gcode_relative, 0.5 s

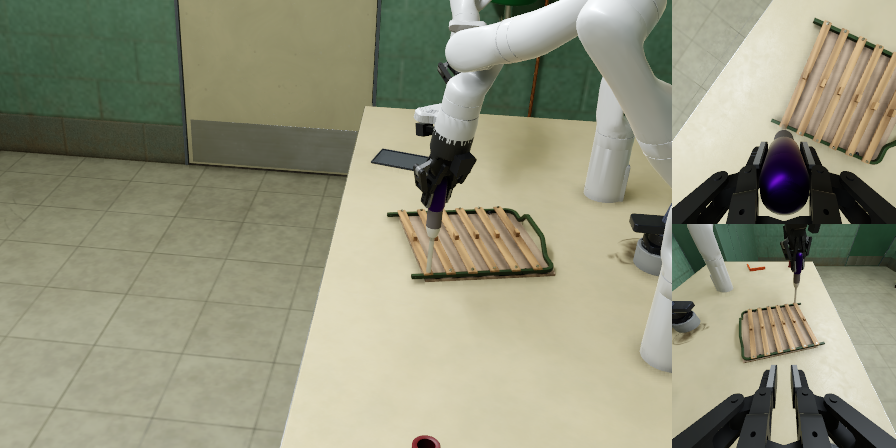R 437 -338 249, 0 83 -56, 100 0 0, 15. L 491 143 201, 13 -17 -98, -80 -61 0, 36. Camera 543 1535 884, 9 -87 -48, -99 -12 3

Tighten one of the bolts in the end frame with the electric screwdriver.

T2 G91 G1 X0.1 Y0.6 Z-0.8 A0.0 B0.0 C0.0 S0.0
